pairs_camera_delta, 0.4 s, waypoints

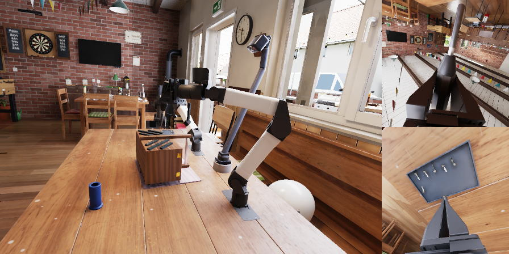R -226 5 1716, -11 94 32, -2 32 -95, 1. L -119 -115 869, -87 -14 47, -49 16 -86, 34. Camera 483, 7 -97 -24

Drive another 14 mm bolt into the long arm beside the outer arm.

R: position x=-50 y=-9 z=-74 rotation rx=-4.2 ry=+1.0 rz=+4.8 grip=-1 | L: position x=+66 y=-51 z=+4 rotation rx=-1.8 ry=+10.7 rz=+15.4 grip=-11
